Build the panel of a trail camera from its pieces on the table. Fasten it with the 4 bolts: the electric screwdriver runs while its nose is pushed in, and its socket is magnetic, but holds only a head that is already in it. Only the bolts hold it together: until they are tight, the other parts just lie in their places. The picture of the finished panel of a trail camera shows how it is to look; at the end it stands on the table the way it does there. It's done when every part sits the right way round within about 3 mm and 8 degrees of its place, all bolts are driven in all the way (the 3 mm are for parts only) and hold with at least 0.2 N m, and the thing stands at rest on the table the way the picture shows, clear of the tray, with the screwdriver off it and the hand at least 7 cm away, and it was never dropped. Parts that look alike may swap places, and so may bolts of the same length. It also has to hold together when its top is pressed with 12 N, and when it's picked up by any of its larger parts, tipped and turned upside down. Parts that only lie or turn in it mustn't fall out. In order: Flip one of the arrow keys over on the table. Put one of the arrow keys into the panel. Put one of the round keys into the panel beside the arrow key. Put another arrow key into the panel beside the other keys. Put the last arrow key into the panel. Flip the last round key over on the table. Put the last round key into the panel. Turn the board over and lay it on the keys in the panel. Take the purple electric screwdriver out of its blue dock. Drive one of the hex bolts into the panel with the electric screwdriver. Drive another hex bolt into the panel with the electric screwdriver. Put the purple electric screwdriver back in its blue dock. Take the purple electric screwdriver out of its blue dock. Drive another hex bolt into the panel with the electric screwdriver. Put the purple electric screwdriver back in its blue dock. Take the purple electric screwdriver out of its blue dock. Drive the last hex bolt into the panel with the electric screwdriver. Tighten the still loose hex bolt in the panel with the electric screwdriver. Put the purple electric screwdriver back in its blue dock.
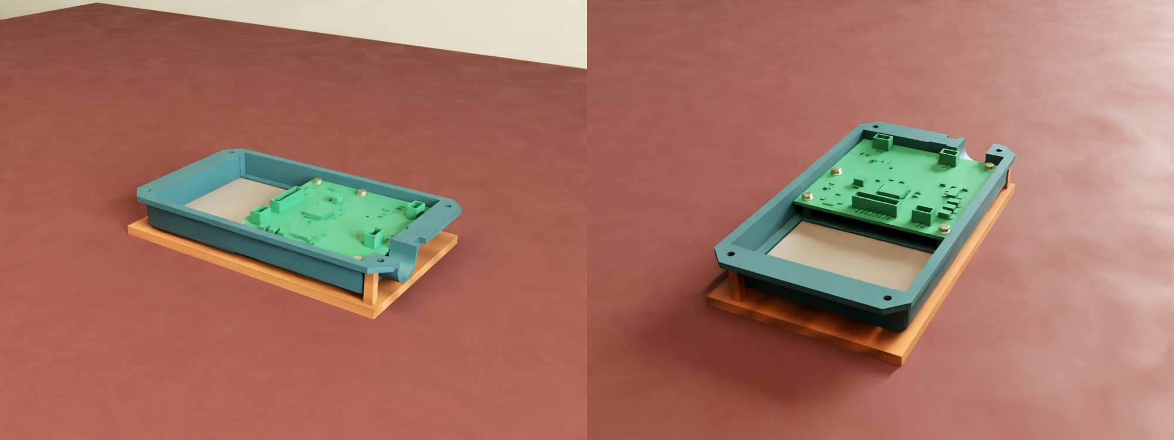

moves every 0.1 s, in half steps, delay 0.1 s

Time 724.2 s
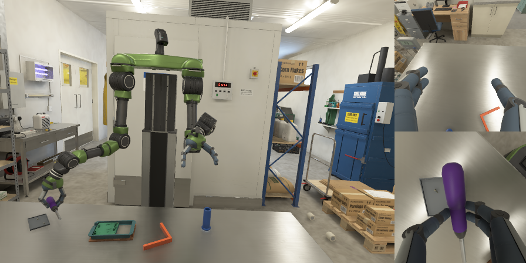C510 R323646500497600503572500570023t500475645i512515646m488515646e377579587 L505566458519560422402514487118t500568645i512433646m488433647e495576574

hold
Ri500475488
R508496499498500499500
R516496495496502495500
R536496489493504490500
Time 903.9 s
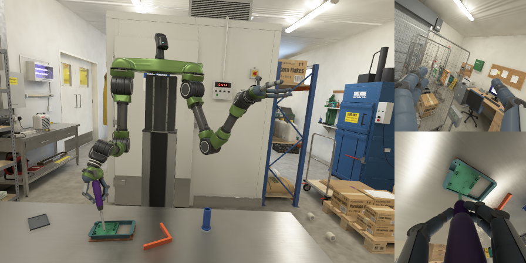C510 R392623475530593478574492567018t500482645i512515646m488519646e380585584 L589485478579477443439475425118t500568645i512433646m488433647e522572560

hold
hold
hold
hold
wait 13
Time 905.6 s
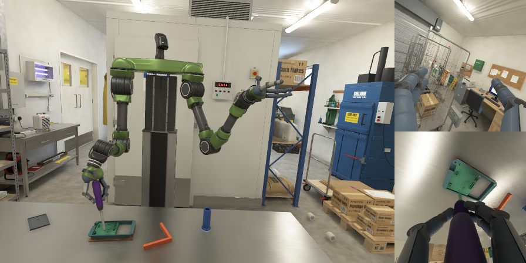C510 R392623475530593478574492567018t500482645i512515646m488519646e380585584 L589485478579477443439475425118t500568645i512433646m488433647e522572560

hold
hold
hold
hold
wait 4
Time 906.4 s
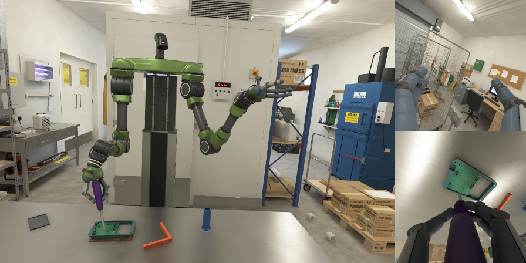C510 R392623475530593478574492567018t500482645i512515646m488519646e380585584 L589485478579477443439475425118t500568645i512433646m488433647e522572560

hold
hold
hold
hold
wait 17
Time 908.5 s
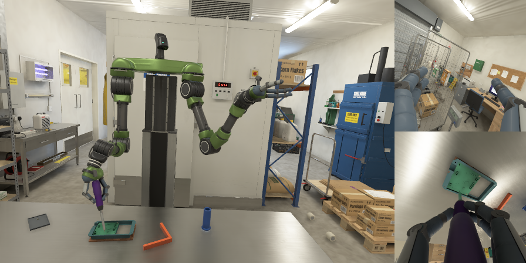C510 R392623475530593478574492567018t500482645i512515646m488519646e380585584 L589485478579477443439475425118t500568645i512433646m488433647e522572560

Ri500484493
hold
hold
hold
R498500503i500485494
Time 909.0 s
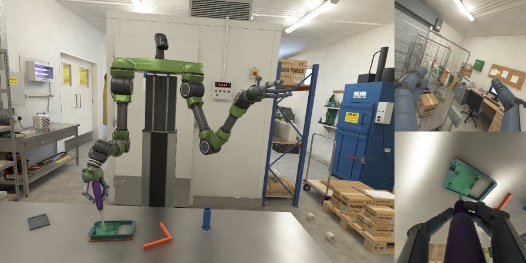C510 R392623475530593478574492567018t500482645i512515646m488519646e380585584 L589485478579477443439475425118t500568645i512433646m488433647e522572560

R498506503
R498512503
R498516503
R500514503
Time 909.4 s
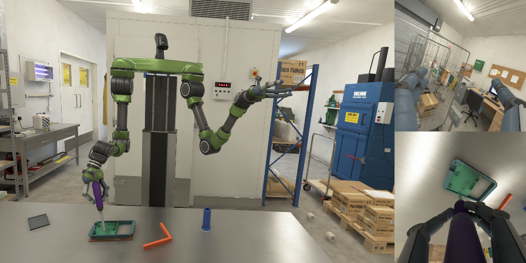C510 R392624475530593478574492567018t500482645i512515646m488519646e380585585 L589485478579477443439475425118t500568645i512433646m488433647e522572560

R500512503
hold
R502504501
hold
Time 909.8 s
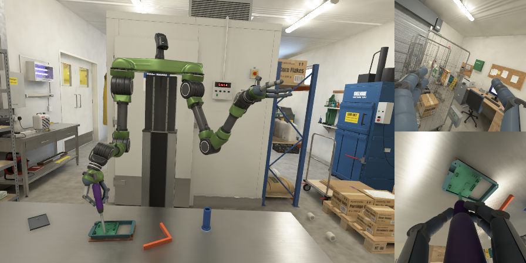C510 R392626475530593478574492567018t500482645i512515646m488519646e380585585 L589485478579477443439475425118t500568645i512433646m488433647e522572560

R502502501
R500500500502500501500
R503498500503500502500
R504498498505500506500m500471485
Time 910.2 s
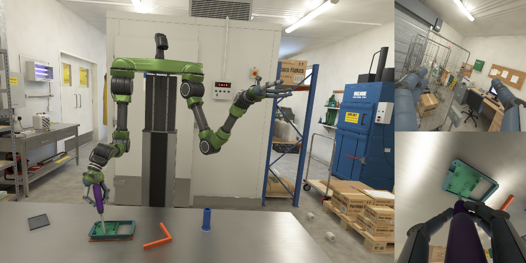C510 R392627475529593478574492567018t500482645i512515646m488519646e380585585 L589485478579477443439475425118t500568645i512433646m488433647e522572560

R507496498507500508500
R512496491510500510500
R516494485514498515500
R524494478517498520500
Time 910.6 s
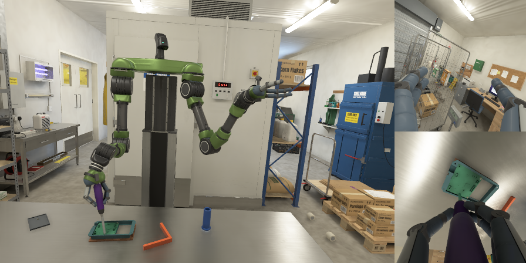C510 R394626474525595482574493567018t500482644i512515646m488519646e380585582 L589485478579477443439475425118t500568645i512433646m488433647e522572560

R529492472520498523500i500484493
R534492468522500524500
R537492468522500524500
R533492472519500522500
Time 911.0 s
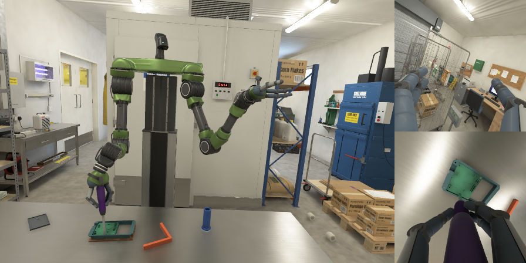C510 R398625470513599493574495567018t500482644i512515646m488519646e384583571 L589485478579477443439475425118t500568645i512433646m488433647e522572560

R524494481514500518500
R516496489509500512500
hold
hold
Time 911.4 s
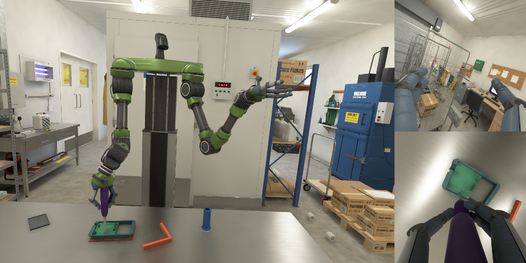C510 R402625466503600501575497567018t500482644i512515646m488519646e388579561 L590485477579477443439475425118t500568645i512433646m488433647e522572560

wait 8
Rm500471486
hold
hold
hold
hold
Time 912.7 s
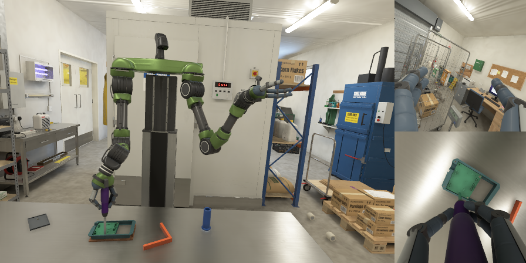C510 R403625466502600501575497567018t500482644i512515646m488519646e389579560 L589485478579477443439475425118t500568645i512433646m488433647e522572560

hold
hold
hold
hold
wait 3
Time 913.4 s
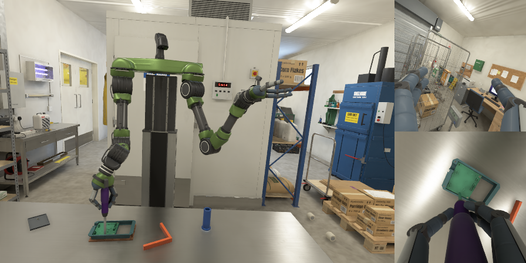C510 R403625466502600501575497567018t500482644i512515646m488519646e389579560 L589485478579477443439475425118t500568645i512433646m488433647e522572560

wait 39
R499500502
R499504502
R500508503
R499512504
R499514504
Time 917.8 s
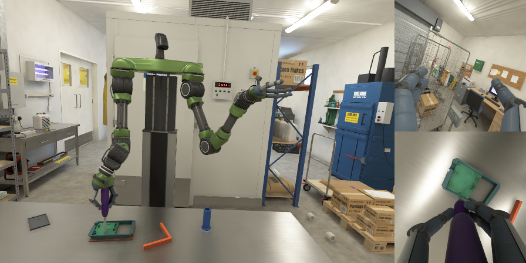C510 R403625466502600501575498566018t500482644i512515645m488519646e389579560 L589485478579477443439475425118t500568645i512433646m488433647e522572560

R498512503
hold
R498510503
hold
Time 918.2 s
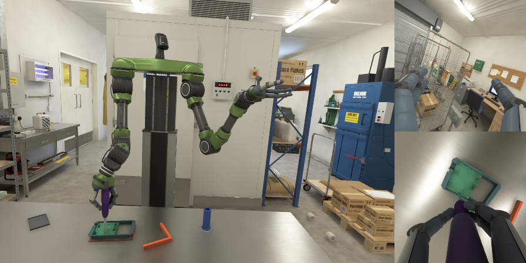C510 R403626466503600501575498566018t500482644i512515645m488519646e389579560 L589485478579477443439475425118t500568645i512433646m488433647e522572560

R498510503
hold
hold
hold
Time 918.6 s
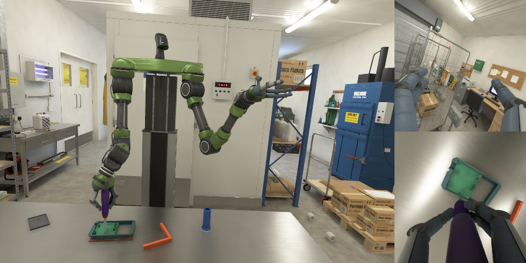C510 R403626466503600501575498566018t500482644i512515645m488519646e389579560 L589485478579477443439475425118t500568645i512433646m488433647e522572560

hold
hold
R496508505
R496504505
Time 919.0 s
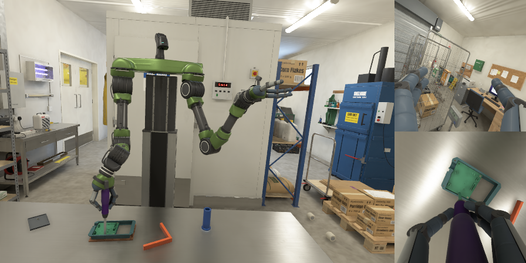C510 R403626466503600501575498566018t500482644i512515645m488519646e389579560 L589485478579477443439475425118t500568645i512433646m488433647e522572560

R496500505
R498496503
R496496502
hold
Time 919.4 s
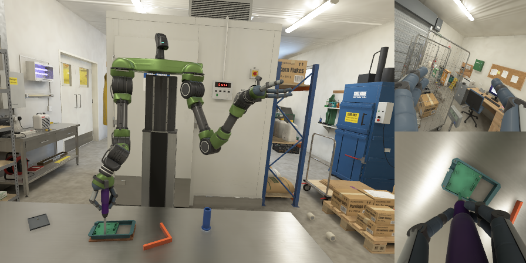C510 R403626466503600501575498566018t500482644i512515645m488519646e389579560 L589485478579477443439475425118t500568645i512433646m488433647e522572560

hold
R498500503
hold
hold
Ri500483493
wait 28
R494500505498500496500
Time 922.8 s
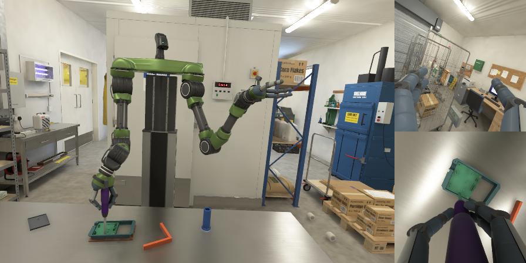C510 R403625466503600501575497567018t500482644i512515645m488519646e389579560 L589485478579477443439475425118t500568645i512433646m488433647e522572560

R487502510494500491500
R477504520489500484500
R467508528481500478500
R461510536476500472500
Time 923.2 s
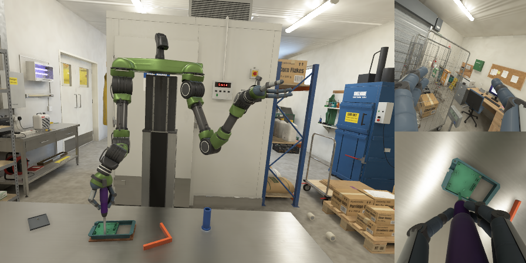C510 R401626468508600497574496567018t500482644i512515645m488519646e387580563 L590485477579477443439475425118t500568645i512433646m488433647e522572560

R457512538473500470500
R456514539473502470500
R458518539473502470500
R462518537474502471500
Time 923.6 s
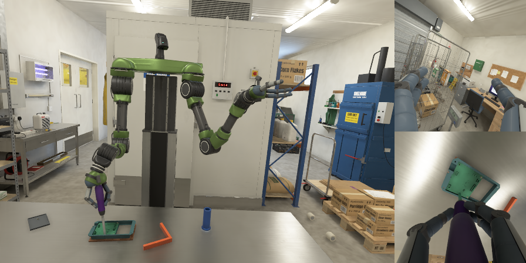C510 R395627473524596483574493567018t500482644i512515645m488519646e381584577 L589485478579477443439475425118t500568645i512433646m488433647e522572560

R467516530478502473500
R476508522483502480500
R486502512
R492488507
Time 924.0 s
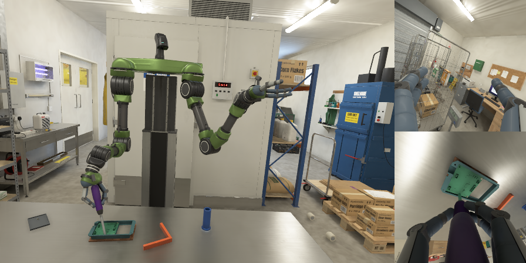C510 R390629477537589472573490567018t500482644i512515645m488519646e379585590 L589485478579477443439475425118t500568645i512433646m488433647e522572560

R495476506
R492462511
R488454513
R486454512
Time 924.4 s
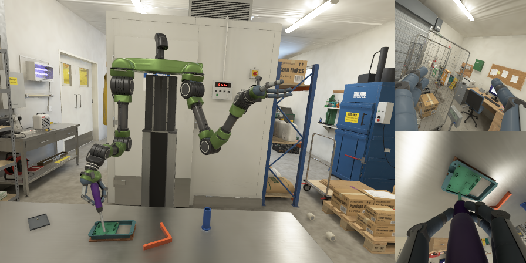C510 R389626478538588471573491567018t500482644i512515645m488519646e379585592 L589485477579477443439475425118t500568645i512433646m488433647e522572560

R487464510
R490478507
hold
hold
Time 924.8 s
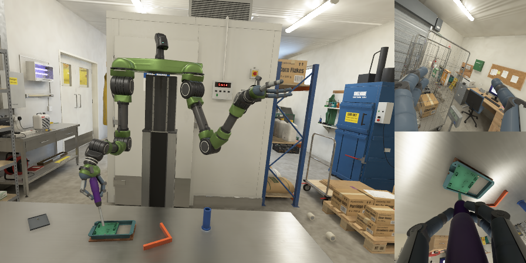C510 R387621479538588471573491567018t500482644i512515645m488519646e379585593 L589485478579477443439475425118t500568645i512433646m488433647e522572560

hold
R499496502
hold
hold
Rm500471487
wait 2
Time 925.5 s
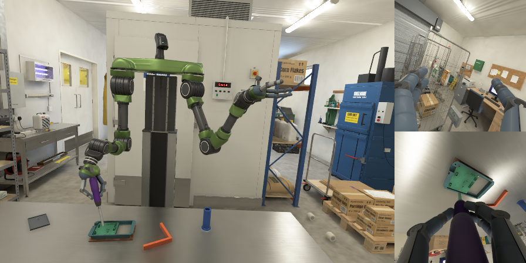C510 R387620479538588471573491567018t500482644i512515645m488519646e379585593 L589485478579477443439475425118t500568645i512433646m488433647e522572560

Rm500471486
hold
hold
hold
hold
hold
hold
hold
hold
hold
hold
hold
hold
hold
hold
hold
hold
hold
hold
hold
hold
hold
hold
hold
hold
Rt500527487
hold
hold
hold
hold
hold
hold
hold
hold
hold
hold
hold
hold
hold
Ri500482492
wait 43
Rm500470486
hold
hold
hold
hold
hold
hold
hold
hold
hold
hold
hold
hold
hold
hold
hold
hold
hold
hold
hold
hold
hold
hold
hold
hold
hold
hold
hold
hold
hold
hold
hold
R502496504500498500500
R509496504500496500500
R525494506499492502500
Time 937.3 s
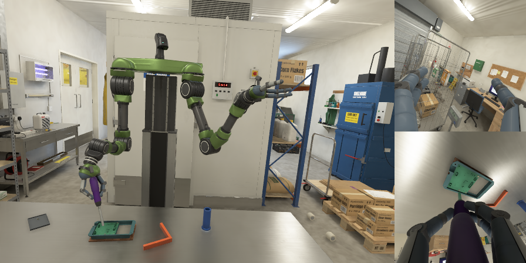C510 R388620479538588471573491568018t500482644i512515645m488519646e379585593 L589485478579477443439475425118t500568645i512433646m488433647e522572560

R547492508499486504500
R568486509500480507500
R592482511500472510500
R608478513500468513500
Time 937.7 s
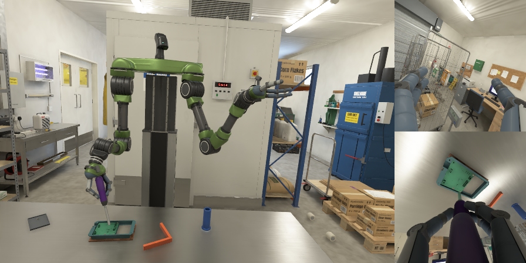C510 R396619480538589474568493573018t500482644i512515645m488519646e379585593 L589485478579477443439475425118t500568645i512433646m488433647e522572560

R617478517500464513500
R623480519500462513500
R626480519500460513500
R628478519500460513500
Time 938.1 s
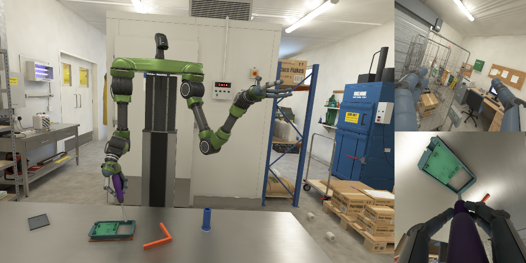C510 R415616483535592482552497585018t500482644i512515645m488519646e380585590 L589485477579477443439475425118t500568645i512433646m488433647e522572560

R627474517502460514500
R628472516501460516500
R627474517502460514500
R627476517500462513500
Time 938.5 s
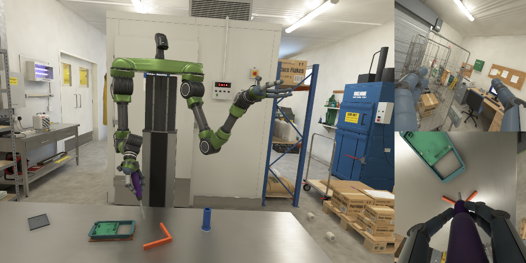C510 R436613486529595489532501595018t500482644i512515645m488519646e384585582 L589485478579477443439475425118t500568645i512433646m488433647e522572560

R627476517500462513500
R628476519500462513500
R628476519500460513500
R628478519500460513500
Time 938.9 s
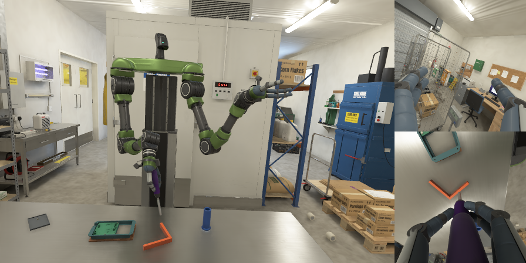C510 R457610489523597496510502599018t500482644i512515645m488519646e392583574 L589485478579477443439475425118t500568645i512433646m488433647e522572560

R628476519500460513500
R627474520500462513500
R629472521500462513500
R630472523499462514500
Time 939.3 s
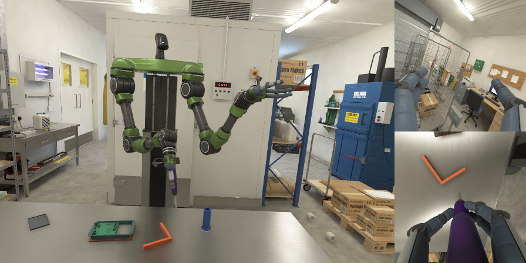C510 R480606492515599501485501599018t500482644i512515645m488519646e408576565 L590485477579477443439475425118t500568645i512433646m488433647e522572560

R630472523499460514500
R629472521500460513500
R627474520500462513500
R620474517500464513500t500526488
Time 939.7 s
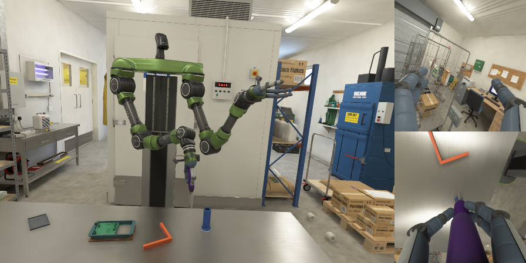C510 R499603495507600503466499594018t500482644i512515645m488519646e420570561 L590485478579477443439475425118t500568645i512433646m488433647e522572560

R606478515500470510500
R586482512500474507500
R560486510501482506500
R537490508500488503500t500527487
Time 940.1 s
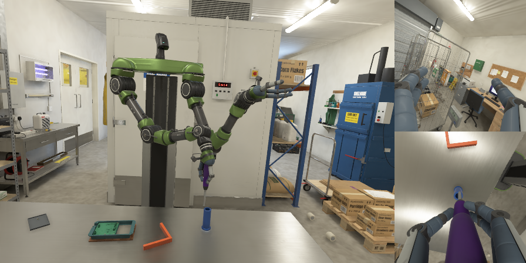C510 R516601497499600504451496587018t500482644i512515645m488519646e434559557 L590485478579477443439475425118t500568645i512433646m488433647e522572560

R516492505
hold
hold
hold
hold
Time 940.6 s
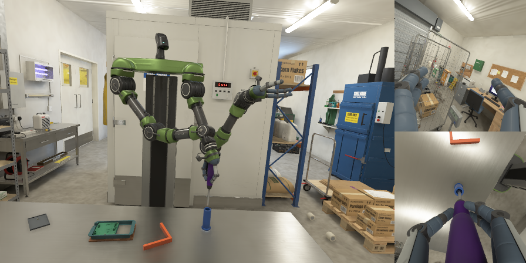C510 R520600498498600504448496585018t500482644i512515645m488519646e438555556 L589485478579477443439475425118t500568645i512433646m488433647e522572560

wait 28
Rm500470485
hold
hold
hold
hold
hold
hold
hold
hold
hold
hold
R496500502
R496508502
R495522504500500497500
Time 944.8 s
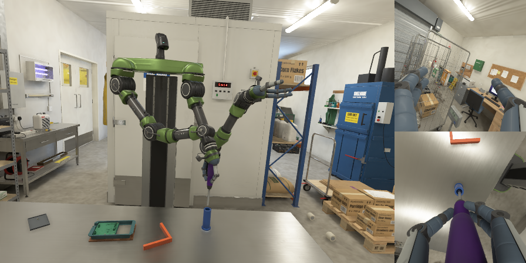C510 R520600498498600504448496585018t500482644i512515645m488519646e438555556 L589485478579477443439475425118t500568645i512433646m488433647e522572560

R495538504501500496500
R495556504
R496570502
R496578502
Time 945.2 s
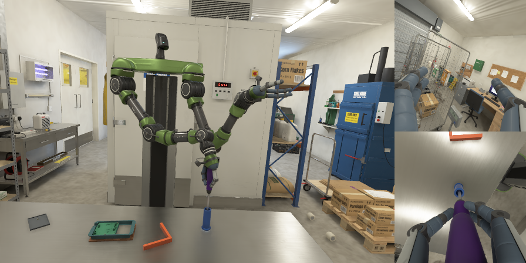C510 R520607498500600504448496585018t500482644i512515645m488519646e437556556 L589485478579477443439475425118t500568645i512433646m488433647e522572560

R494582501
R494576501
R496566502
R498552503
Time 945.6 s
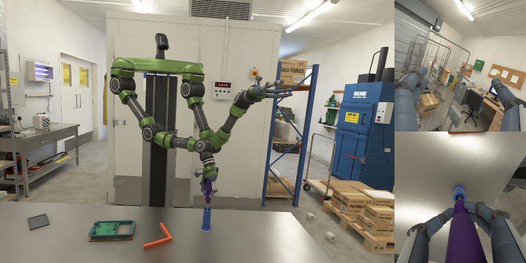C510 R519621498500600505448496585018t500482644i512515645m488519646e436557556 L590485478579477443439475425118t500568645i512433646m488433647e522572560

R499538504
R499528504
R500522503
R499518502
